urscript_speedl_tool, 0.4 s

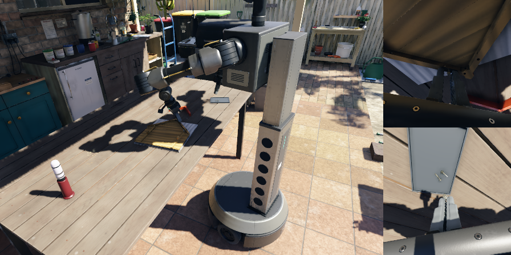R 156 687 1651, -29 95 -10, 34 0 -94, 2. L -110 721 1313, 31 94 15, -44 0 90, 13. Base. Camera 767, -2 51 86, 100 4 0

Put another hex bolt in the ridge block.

speedl(in_tool([-0.047, 0.050, -0.024, -0.36, 0.40, -1.71]), a=5) # right
rq_move(254) # right
speedl(in_tool([0.000, 0.000, 0.000, 0.00, 0.00, 0.00]), a=5) # left
rq_move(225) # left
set_base([0.000, 0.000, 0.000])
